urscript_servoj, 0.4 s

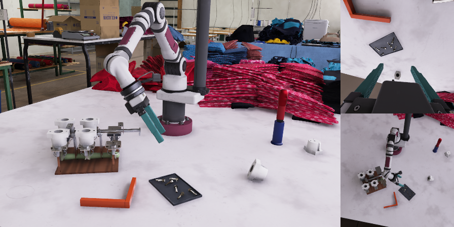R joints -2 41 87 12 79 27, 415 145 147, -17 52 -84, -91 -40 -6, 79. Camera 1215 547 495, -87 -40 -30, -43 90 3
servoj([-0.0401, 0.7099, 1.5176, 0.2140, 1.3874, 0.4733])
rq_move(5)

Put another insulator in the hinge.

servoj([-0.1357, 0.7837, 1.6782, 0.5991, 1.3001, 0.3381])
